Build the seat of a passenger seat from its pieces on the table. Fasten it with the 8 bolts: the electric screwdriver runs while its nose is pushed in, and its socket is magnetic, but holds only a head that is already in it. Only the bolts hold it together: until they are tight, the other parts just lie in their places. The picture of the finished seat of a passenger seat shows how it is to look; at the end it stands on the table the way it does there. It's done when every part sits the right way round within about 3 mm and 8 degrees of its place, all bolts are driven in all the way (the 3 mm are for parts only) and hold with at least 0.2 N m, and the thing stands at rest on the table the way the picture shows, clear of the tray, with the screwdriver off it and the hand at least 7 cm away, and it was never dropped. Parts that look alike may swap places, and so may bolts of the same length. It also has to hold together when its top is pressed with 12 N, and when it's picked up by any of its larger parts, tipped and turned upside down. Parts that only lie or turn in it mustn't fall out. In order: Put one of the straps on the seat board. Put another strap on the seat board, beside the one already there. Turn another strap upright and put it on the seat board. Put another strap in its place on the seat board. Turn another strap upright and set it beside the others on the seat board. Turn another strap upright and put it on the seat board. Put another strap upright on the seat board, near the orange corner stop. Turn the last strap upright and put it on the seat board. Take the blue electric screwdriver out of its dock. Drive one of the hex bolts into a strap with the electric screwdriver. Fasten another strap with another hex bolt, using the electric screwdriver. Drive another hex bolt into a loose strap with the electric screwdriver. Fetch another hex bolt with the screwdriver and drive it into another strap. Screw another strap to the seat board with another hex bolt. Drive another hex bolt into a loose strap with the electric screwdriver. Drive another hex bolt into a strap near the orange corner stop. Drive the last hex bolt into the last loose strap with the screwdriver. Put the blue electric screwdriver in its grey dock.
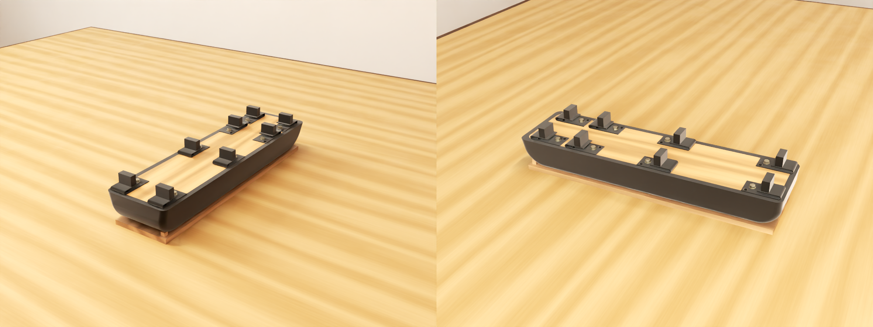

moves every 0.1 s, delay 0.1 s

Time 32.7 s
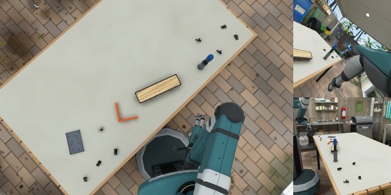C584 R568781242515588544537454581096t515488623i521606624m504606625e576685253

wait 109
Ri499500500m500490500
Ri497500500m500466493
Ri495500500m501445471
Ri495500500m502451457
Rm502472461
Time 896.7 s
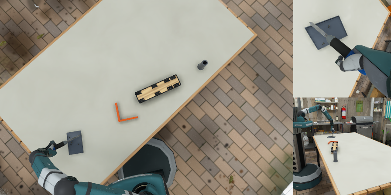C584 R352828214460571558526569433000t536563603i519535571m505536570e422712180

R546483521501512505500
R547482520501512506500
R546481520501512506500
R545482521501513505500
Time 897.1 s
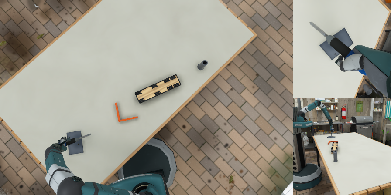C584 R371821223464566566507573432000t536563603i520535571m506536570e432696184

R545483522501513505500
R546484523502513505500
R546484523502514506500
R546484522502514506500
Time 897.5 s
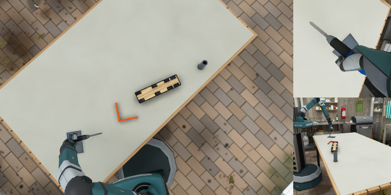C584 R391813232471561574487574434000t536563603i520535571m506536570e443684188

R546484522502515505500
R546485522502515505500
R546486522502515506500
R546487523503516506500
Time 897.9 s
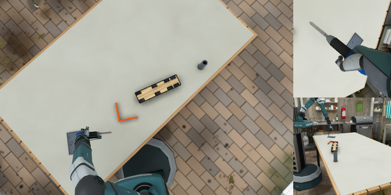C584 R410807241483556581466574441000t536563603i520535571m506536570e454676190

R547488523503516506500
R547489524503516506500
R547490524503517506500
R547490525503517505500m500509484
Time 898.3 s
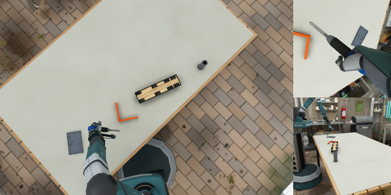C584 R430802251497551586447572455000t536563603i520535571m506536570e465672193

R547490525503517505500
R547490526504517505500
R547490526505517505500
R548490525505517505500
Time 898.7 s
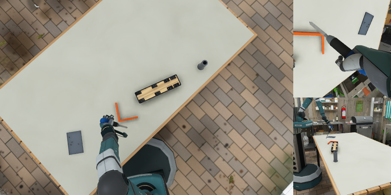C584 R450798261514547587431568474000t536563603i520535571m505536569e474669196

R548490524505517505500
R548490523505517505500
R548490523505517505500
R548488524505516505500
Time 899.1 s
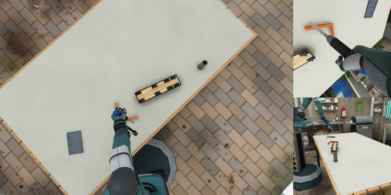C584 R470793271531542585422563497000t536563603i520535571m505536569e483668199

R548489524505516505500
R547491524506516504500
R547493524506515504500
R546495523506514504500
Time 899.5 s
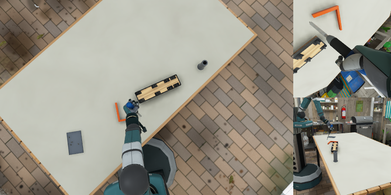C584 R490789281547538580419556521000t536563603i520535571m505536569e491668201

R545495523506514504500
R544497523506513504500
R544497523506513504500
R545497523506512503500
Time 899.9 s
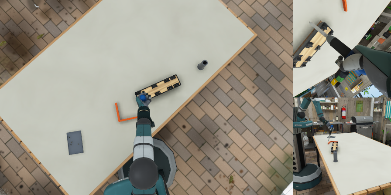C584 R509788290559535573422547541000t536563603i520535571m505536569e499671206

R545497523507512503500
R545498523507511503500m501509485
R545498523507511503500
R545498523506511503500
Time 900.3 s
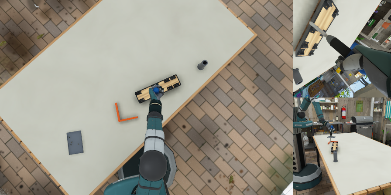C584 R529787300569531565428539558000t536563603i520535571m505536569e506676211

R543499522506510503500
R539500520506509503500
R529503515505506502500
R520506511504504501500
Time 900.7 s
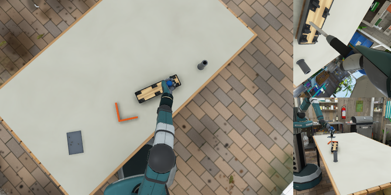C584 R547786308576528558435529570000t536563603i520535571m506536569e514682216

R511507506502503501500
R503506502
R499503500
R499501500
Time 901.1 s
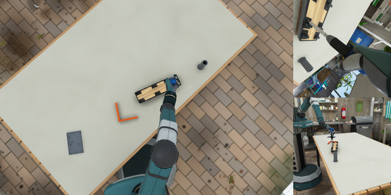C584 R551789310578527557437527573000t536563603i520535571m506536569e517687219

Ri501510487
R499499500499500501500
hold
hold
